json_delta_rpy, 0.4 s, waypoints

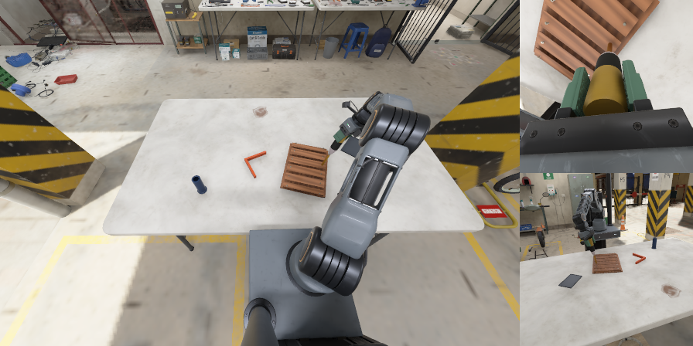R 572 -222 205, 10 31 -95, 46 -86 -23, 38. Base. Camera 11 164 773, 55 -2 -83, -3 -100 0

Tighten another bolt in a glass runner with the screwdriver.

{"arm": {"position": {"x": 15.9, "y": -34.4, "z": -4.6}, "rotation": {"roll": 9.1, "pitch": 4.4, "yaw": 0.1}, "grip": 0.30}}
